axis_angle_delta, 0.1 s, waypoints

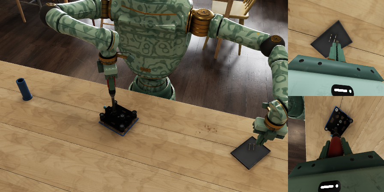R 474 -53 222, -1 0 -100, 86 50 0, 34. L 450 586 60, 0 -4 -100, -6 100 -4, 3. Base. Camera 1168 294 917, -68 -20 -71, -30 95 2

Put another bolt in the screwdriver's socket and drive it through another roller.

right position: 0.0 0.0 -0.3; rotation: 0.12 -0.06 -0.99 0.6; gripper: 0.0
left position: 0.5 -5.1 0.0; rotation: -0.28 -0.11 -0.95 30.9; gripper: 0.0
base: 0.0 0.0 0.0
